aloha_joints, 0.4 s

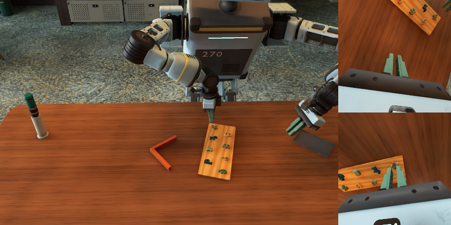R joints 131 26 -122 127 -102 54 28, 365 -70 63, 4 15 -99, -97 26 0, 12. L joints 122 56 -106 100 -65 57 -46, 513 221 113, 0 -50 -87, -99 -15 8, 10. Torso joints 391. Base. Camera 1353 -277 893, -78 1 -63, 2 100 0
[2.123, 0.973, -1.858, 1.750, -1.139, 0.995, -0.804, 0.09, 2.282, 0.448, -2.125, 2.222, -1.774, 0.949, 0.484, 0.11, 0.391, 0.000, 0.000, 0.000]

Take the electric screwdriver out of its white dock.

[2.124, 0.974, -1.858, 1.752, -1.139, 0.995, -0.803, 0.09, 2.282, 0.448, -2.125, 2.223, -1.775, 0.949, 0.484, 0.11, 0.391, 0.001, -0.038, 0.000]
